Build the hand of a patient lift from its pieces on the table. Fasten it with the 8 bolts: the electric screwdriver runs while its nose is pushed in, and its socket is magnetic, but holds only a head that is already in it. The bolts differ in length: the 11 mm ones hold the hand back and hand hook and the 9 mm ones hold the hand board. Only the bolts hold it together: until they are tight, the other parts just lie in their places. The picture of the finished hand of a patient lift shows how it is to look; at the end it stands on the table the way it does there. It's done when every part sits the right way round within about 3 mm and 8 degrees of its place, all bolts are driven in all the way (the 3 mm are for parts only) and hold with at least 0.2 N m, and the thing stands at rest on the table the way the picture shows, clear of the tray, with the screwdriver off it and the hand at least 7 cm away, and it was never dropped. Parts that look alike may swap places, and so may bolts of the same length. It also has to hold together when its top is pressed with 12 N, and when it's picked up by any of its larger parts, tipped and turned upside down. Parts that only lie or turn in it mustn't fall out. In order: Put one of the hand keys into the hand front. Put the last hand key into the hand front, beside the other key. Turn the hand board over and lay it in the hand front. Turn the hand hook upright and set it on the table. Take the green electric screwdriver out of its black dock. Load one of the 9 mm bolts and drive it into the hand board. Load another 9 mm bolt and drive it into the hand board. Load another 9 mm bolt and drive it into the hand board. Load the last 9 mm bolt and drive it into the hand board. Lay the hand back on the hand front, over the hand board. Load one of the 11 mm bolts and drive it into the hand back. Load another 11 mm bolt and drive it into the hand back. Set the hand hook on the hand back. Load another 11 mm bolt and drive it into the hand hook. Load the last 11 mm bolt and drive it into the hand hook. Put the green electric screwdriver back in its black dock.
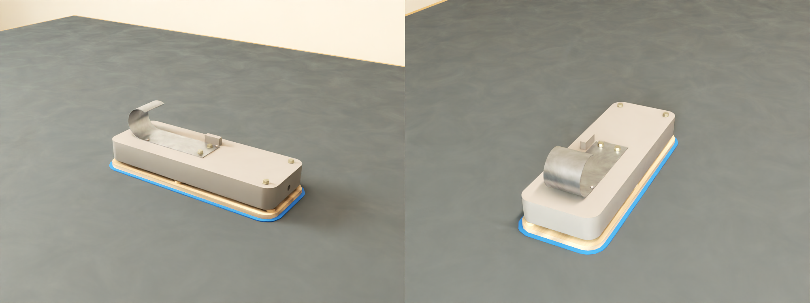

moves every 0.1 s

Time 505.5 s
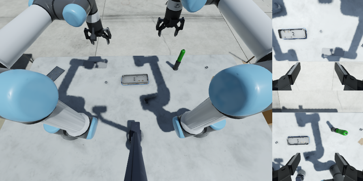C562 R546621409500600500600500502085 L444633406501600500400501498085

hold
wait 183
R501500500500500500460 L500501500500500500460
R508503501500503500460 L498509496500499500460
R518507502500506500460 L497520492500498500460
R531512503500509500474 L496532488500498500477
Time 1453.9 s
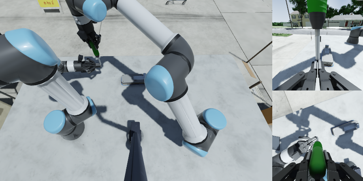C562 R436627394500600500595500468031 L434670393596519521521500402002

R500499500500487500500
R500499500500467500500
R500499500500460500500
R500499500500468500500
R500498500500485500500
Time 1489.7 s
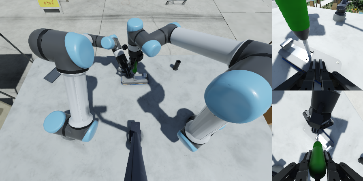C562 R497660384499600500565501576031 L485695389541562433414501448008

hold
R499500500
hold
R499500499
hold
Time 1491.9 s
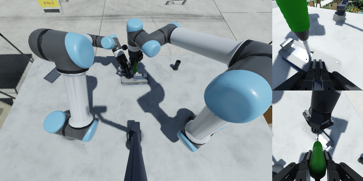C562 R497660384499600500565501576031 L485695389541562433414501448008

hold
hold
hold
hold
R500503500
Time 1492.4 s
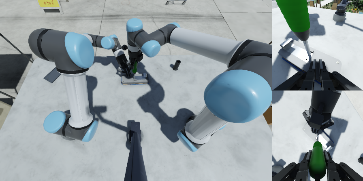C562 R497660384499600500565500576031 L485695389541562433414501448008

hold
hold
hold
R500503500
hold
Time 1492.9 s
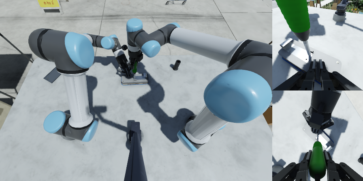C562 R497660384499600500565501576031 L485695389541562433414501448008

hold
hold
hold
hold
R500504499
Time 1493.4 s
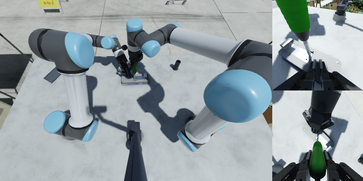C562 R497660384499600500565501576031 L485695389541562433414501448008

hold
hold
R501503500
hold
hold
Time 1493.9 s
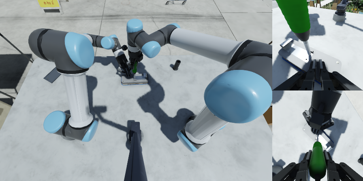C562 R497661384499600500565501576031 L485695389541562433414501448008

hold
hold
hold
hold
hold
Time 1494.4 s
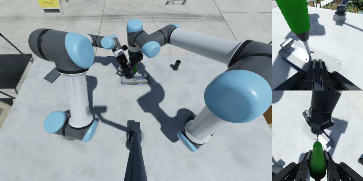C562 R497661384499600501565500576032 L485695389541562433414501448008

R501503500
R500504500
hold
R501503499
hold
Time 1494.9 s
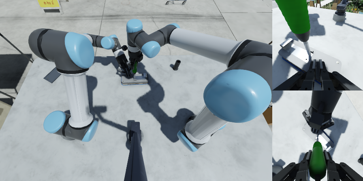C562 R497661384499600501565500576031 L485695389541562433414501448008

R501503500
hold
R500503500
hold
R500504500
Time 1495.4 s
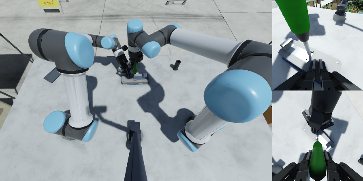C562 R497661384499600500565501576031 L485695389541562433414501448008

hold
hold
hold
R500504499
hold
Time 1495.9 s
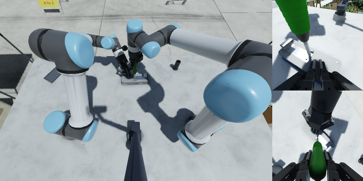C562 R497662384499600500565500576031 L485695389541562433414501448008

R500504500
R500504500
hold
R500504499
R500505500
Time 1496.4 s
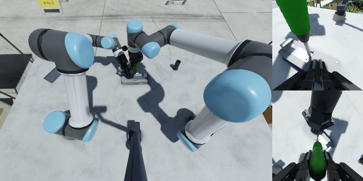C562 R497662384499600501565500576031 L485695389541562433414501448008

hold
R500505500
hold
hold
hold
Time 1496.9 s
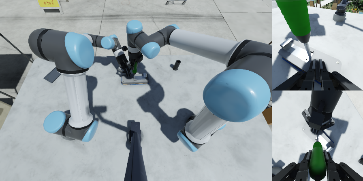C562 R497662384499600500565500576031 L485695389541562433414501448008

R500505500
hold
hold
R500499500500500500500
R500499500500500500500
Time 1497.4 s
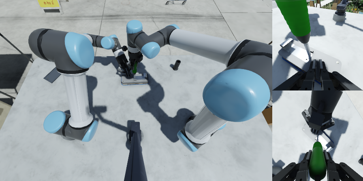C562 R496662384499600500564500576031 L485695389541562433414501448008

hold
hold
hold
hold
hold
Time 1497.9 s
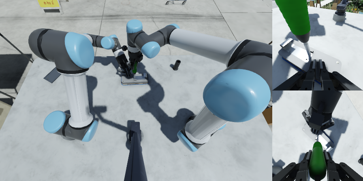C562 R496662384499600500565500576031 L485695389541562433414501448008

hold
hold
hold
hold
hold
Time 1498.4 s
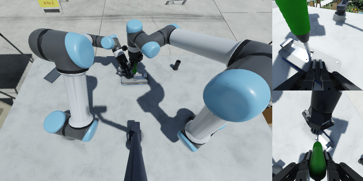C562 R496662384499600500565500576031 L485695389541562433414501448008

hold
hold
hold
hold
hold
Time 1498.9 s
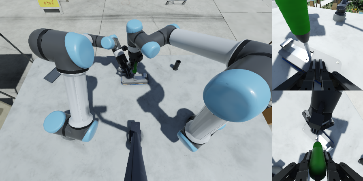C562 R496662384499600500565500576031 L485695389541562433414501448008

hold
hold
hold
hold
hold
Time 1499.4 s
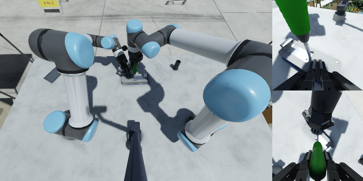C562 R496662384499600500565500576031 L485695389541562433414501448008

hold
hold
hold
hold
hold
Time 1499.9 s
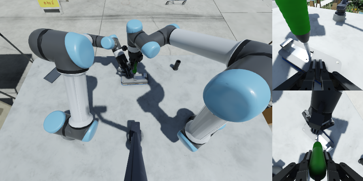C562 R496662384499600500565500576031 L485695389541562433414501448008

hold
hold
hold
hold
hold
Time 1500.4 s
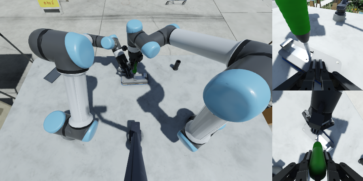C562 R496662384499600500565500576031 L485695389541562433414501448008

hold
hold
hold
hold
hold
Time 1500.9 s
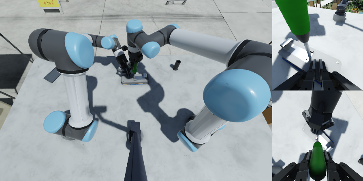C562 R496662384499600500565500576031 L485695389541562433414501448008

hold
hold
hold
hold
hold
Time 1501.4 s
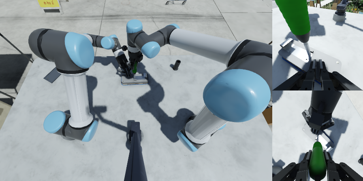C562 R496662384499600500565500576031 L485695389541562433414501448008

hold
hold
hold
hold
hold
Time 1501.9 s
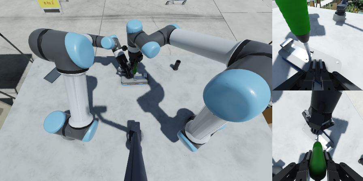C562 R496662384499600500565500576031 L485695389541562433414501448008

hold
hold
hold
hold
hold
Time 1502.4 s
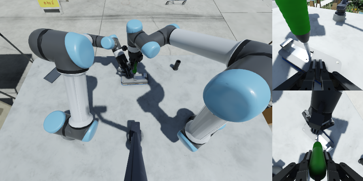C562 R496662384499600500565500576031 L485695389541562433414501448008

hold
hold
hold
hold
hold
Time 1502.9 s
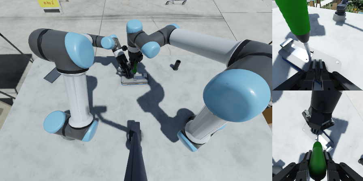C562 R496662384499600500565500576031 L485695389541562433414501448008

hold
hold
hold
hold
hold
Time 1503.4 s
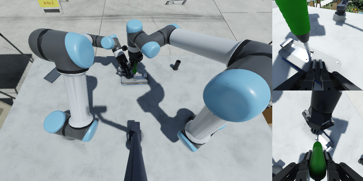C562 R496662384499600500565500576031 L485695389541562433414501448008

hold
hold
hold
hold
hold
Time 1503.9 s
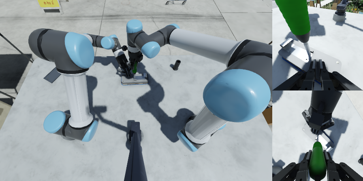C562 R496662384499600500565500576031 L485695389541562433414501448008

hold
hold
hold
hold
hold
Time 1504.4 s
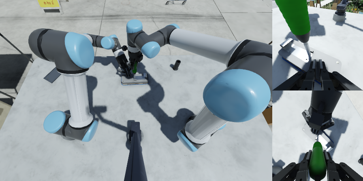C562 R496662384499600500565500576031 L485695389541562433414501448008

hold
hold
hold
hold
hold
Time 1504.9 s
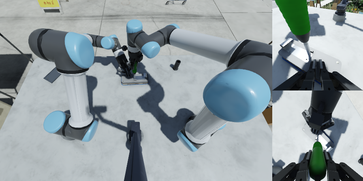C562 R496662384499600500565500576031 L485695389541562433414501448008

hold
hold
hold
hold
hold
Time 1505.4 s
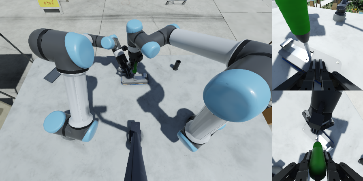C562 R496662384499600500565500576031 L485695389541562433414501448008

hold
hold
hold
hold
hold
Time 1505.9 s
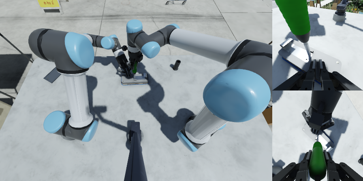C562 R496662384499600500565500576031 L485695389541562433414501448008

hold
hold
hold
hold
hold
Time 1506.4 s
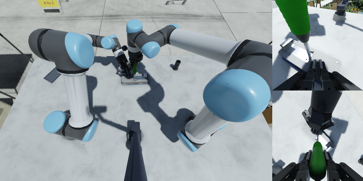C562 R496662384499600500565500576031 L485695389541562433414501448008

hold
hold
hold
hold
hold
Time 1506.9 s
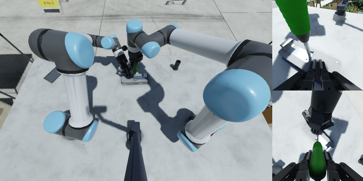C562 R496662384499600500565500576031 L485695389541562433414501448008

hold
hold
hold
hold
hold
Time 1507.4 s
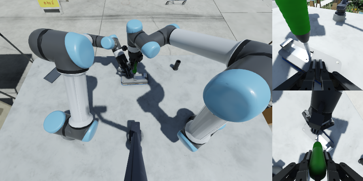C562 R496662384499600500565500576031 L485695389541562433414501448008

hold
R501502499
L500503500
R501501499 L500506501
L500506501
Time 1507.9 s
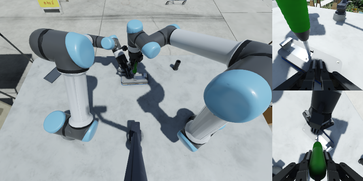C562 R497662384499600501565500576031 L485696389541562433414501448008

R500500499 L501504500
R500499499 L501503500
R500498500
R500497500 L501503500500500500497
R500496500
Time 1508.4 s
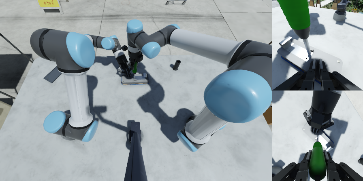C562 R497661384499600501565500576031 L485697390541561432414500448008

R501495500
R501496500
hold
hold
hold
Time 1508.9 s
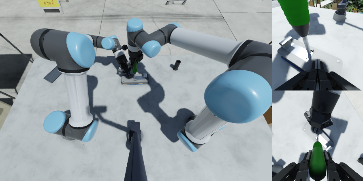C562 R497660384499600500565500576031 L485697390541561432414500448000

L501503499501500500505
hold
hold
L500503499500500500496
hold
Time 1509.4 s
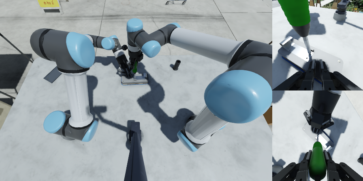C562 R497660384499600500565500576031 L486697390541562433414501448010

L499503499500500500497
hold
L500503499
hold
hold
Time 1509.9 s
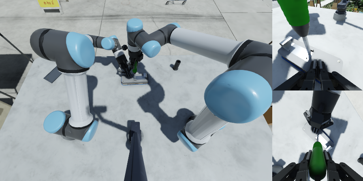C562 R497660384499600500565500576031 L485697390541561433414501448006

L500503499500500501505
hold
hold
hold
L500503499500500500497
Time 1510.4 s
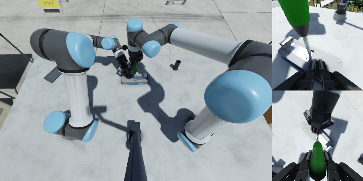C562 R497660384499600500565500576031 L486697390541561433414501448011

hold
hold
hold
hold
hold
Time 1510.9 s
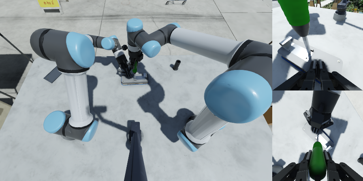C562 R497660384499600500565500576031 L485697390541561433414501448006

hold
hold
hold
hold
hold
